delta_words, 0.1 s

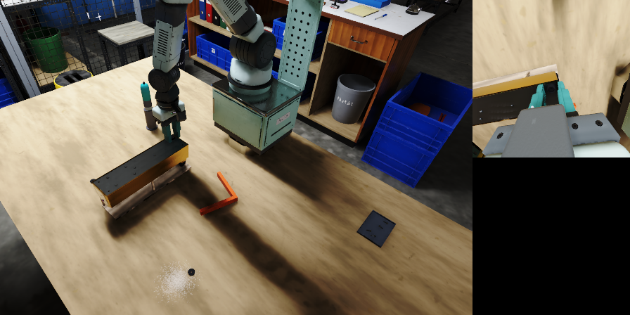R -191 662 803, 0 100 0, 68 0 73, 27. Camera 790, 3 68 73, 100 -4 0

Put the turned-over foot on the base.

R up 2 open 9
